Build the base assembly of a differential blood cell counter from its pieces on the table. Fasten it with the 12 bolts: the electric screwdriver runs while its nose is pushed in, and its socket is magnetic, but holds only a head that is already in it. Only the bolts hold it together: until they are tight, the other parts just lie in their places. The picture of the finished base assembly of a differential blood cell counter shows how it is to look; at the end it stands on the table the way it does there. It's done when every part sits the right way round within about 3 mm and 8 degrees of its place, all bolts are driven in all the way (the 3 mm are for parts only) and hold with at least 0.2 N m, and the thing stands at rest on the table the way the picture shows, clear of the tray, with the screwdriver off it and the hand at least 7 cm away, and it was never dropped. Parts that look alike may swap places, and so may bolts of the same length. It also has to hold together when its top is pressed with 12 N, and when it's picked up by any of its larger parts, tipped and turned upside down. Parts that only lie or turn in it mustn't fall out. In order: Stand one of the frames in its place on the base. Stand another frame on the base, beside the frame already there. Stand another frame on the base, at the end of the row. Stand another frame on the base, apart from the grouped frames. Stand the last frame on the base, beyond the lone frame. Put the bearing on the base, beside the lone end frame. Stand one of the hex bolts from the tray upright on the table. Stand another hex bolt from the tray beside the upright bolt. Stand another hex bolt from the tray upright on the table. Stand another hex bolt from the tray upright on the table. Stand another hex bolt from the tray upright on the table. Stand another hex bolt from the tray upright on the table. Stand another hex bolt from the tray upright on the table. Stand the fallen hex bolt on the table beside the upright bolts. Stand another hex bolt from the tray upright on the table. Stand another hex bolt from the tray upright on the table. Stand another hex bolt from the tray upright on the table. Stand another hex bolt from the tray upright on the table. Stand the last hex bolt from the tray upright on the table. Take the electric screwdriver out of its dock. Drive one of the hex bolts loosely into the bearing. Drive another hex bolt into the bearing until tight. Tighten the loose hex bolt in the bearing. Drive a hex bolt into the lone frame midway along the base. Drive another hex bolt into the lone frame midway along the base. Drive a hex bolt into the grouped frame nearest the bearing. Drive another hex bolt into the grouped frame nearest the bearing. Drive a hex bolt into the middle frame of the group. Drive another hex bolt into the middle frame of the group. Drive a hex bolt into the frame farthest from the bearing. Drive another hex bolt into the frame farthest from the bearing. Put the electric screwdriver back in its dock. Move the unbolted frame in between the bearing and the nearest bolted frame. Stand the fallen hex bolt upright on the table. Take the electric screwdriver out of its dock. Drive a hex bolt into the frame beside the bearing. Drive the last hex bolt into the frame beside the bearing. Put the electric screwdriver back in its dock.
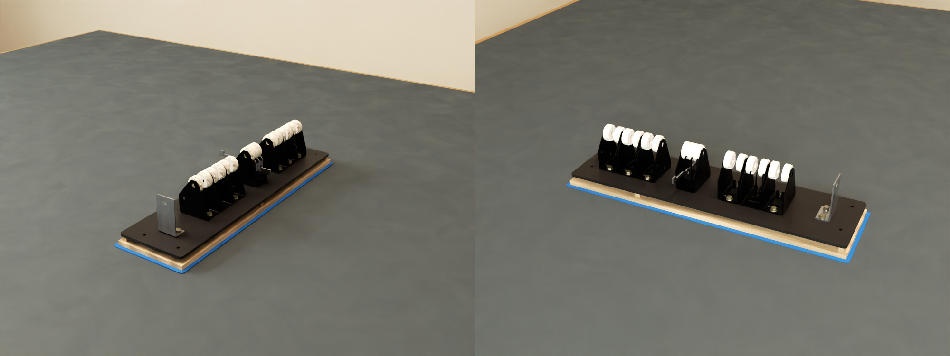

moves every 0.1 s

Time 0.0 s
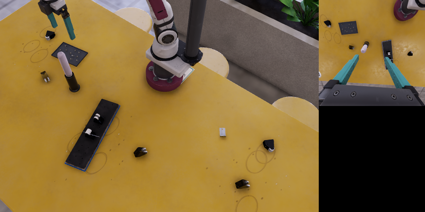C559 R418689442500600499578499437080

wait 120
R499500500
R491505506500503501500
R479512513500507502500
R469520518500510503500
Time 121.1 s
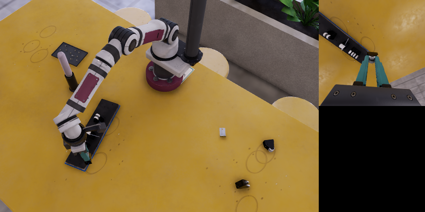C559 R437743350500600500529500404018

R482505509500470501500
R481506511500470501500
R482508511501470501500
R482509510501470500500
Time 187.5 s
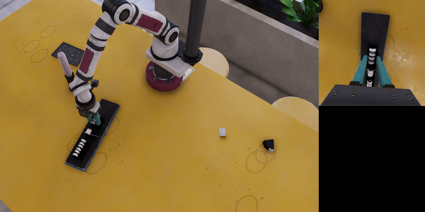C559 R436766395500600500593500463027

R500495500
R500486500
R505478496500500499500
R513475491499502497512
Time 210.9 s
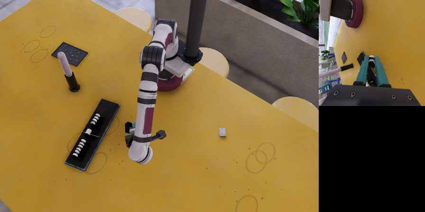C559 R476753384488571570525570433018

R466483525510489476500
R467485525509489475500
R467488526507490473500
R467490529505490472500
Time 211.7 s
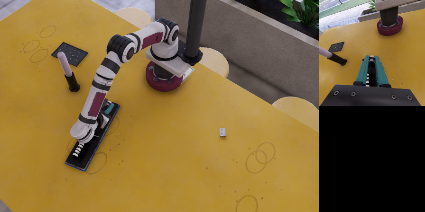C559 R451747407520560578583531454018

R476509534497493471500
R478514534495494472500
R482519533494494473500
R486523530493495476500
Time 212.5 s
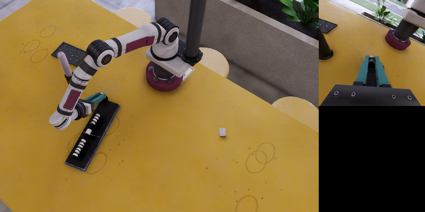C559 R441762425542552574591479463018

hold
R500502500
R500500500499500500500
hold
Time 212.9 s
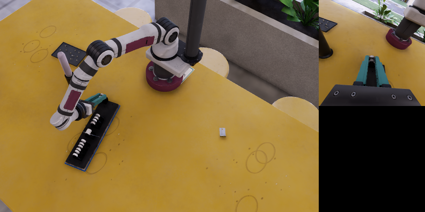C559 R441763425542553574591479463018

hold
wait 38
R501501500
R501504501500499500500
R501505501
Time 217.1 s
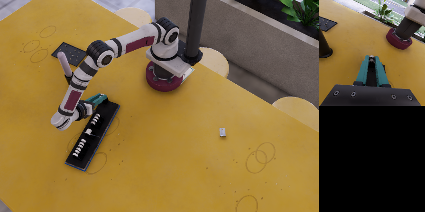C559 R442764425541553574591479464018

R501505500
R501503500
R501502500
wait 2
R501502500500500500500
hold
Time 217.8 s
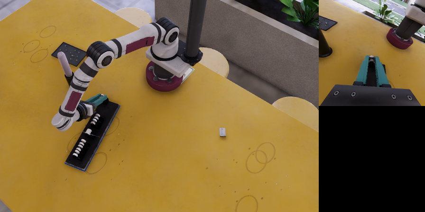C559 R442765425541552575591479464018

hold
hold
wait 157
R500502500500500501514
R500502500500500500509
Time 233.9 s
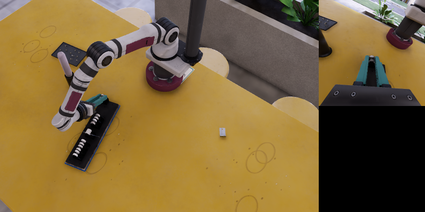C559 R442765425541552574591479464022

hold
hold
R500500500500500501500
R499495498
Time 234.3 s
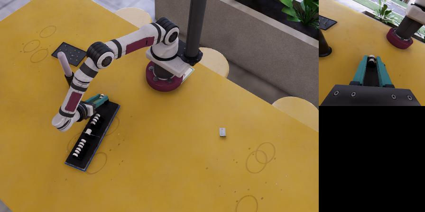C559 R442765425541552574591479464027

R497489495500500500503
R494483492498499500500
R492479490495498502500
R493479489490497504500
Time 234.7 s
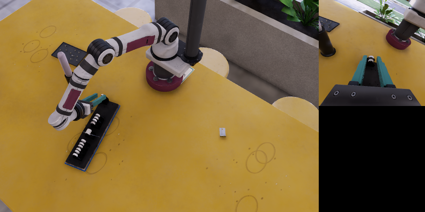C559 R440759422540555573592479466030

R494481489486496506500
R495485487482497508500
R496489483479498510500
R498494478477500511500
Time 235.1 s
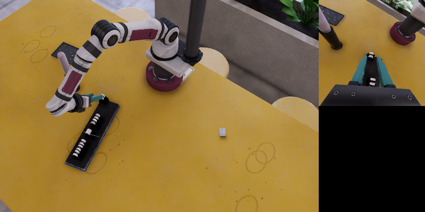C559 R438753417529575559595482475030

R500498475477502512500
R500501473478505512500
R499504472478506512500
R498505472478507512500
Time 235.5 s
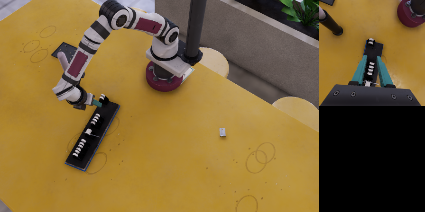C559 R438753406517594531596491475030

R497505473479508512500
R496506476482508511500
R496507480484508509500
R497507487489506506500
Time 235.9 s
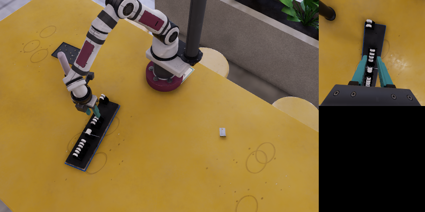C559 R436756396503600505594498466030

R498506493494503503500
R499505497
R500502499499500501500
hold
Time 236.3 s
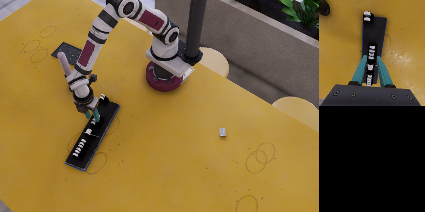C559 R436758394500600500593499463030

hold
hold
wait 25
R499505500499500497500
R498510499497500492500
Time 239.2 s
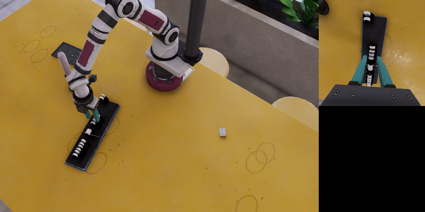C559 R436759394503600499593497463030

R498513499497500493500
R499513499
R500511500500500499500
R500509500
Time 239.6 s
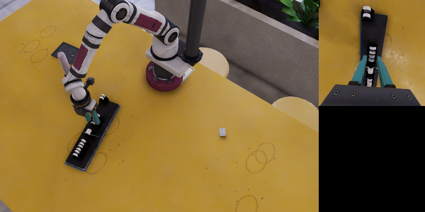C559 R435764394509600497593491463030

R500507500
hold
hold
R500500500500500500470
